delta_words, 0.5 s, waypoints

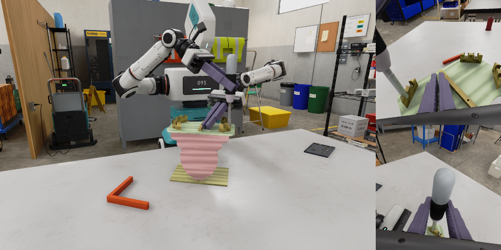R 139 81 742, 73 56 -39, -48 1 -88, 32. L 65 214 764, -54 49 -68, -78 0 62, 4. Base. Camera 409, 0 27 96, 100 0 0

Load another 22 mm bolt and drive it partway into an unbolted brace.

R right 1 up 52 near 1 tipaway 0 close 32 L up 12 away 1 tipright 1 open 7 B500500500
